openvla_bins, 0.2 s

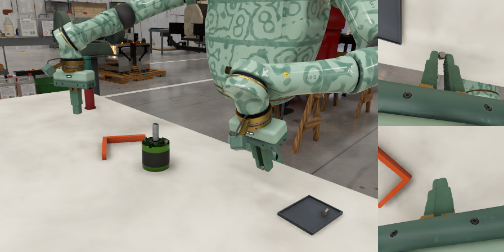R -341 -49 923, -3 94 33, -96 -11 24, 0. L 168 84 674, 28 78 55, -69 -24 69, 11. Base. Camera 367, 3 -94 -33

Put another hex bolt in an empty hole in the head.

128 128 128 128 128 128 0 101 114 144 111 120 144 0 128 128 128
